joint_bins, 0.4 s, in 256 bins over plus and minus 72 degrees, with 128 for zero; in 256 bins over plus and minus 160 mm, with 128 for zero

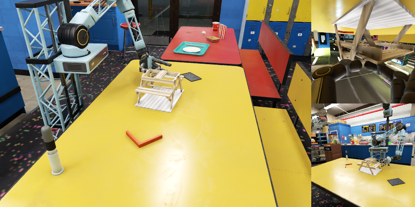R joints -73 61 -24 119 -49 66 75, 493 153 126, 40 -90 -16, 91 41 0, 4, tips 0 -14 158, 30 124 157, 0 13 160, -30 124 157. Torso joints 509. Base. Camera 729 -1325 729, -13 86 -49, 99 14 -1

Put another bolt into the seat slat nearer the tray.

131 122 128 122 134 130 124 29 128 122 128 128 128 128 128 134 128 128 128 128 128 128 128 128
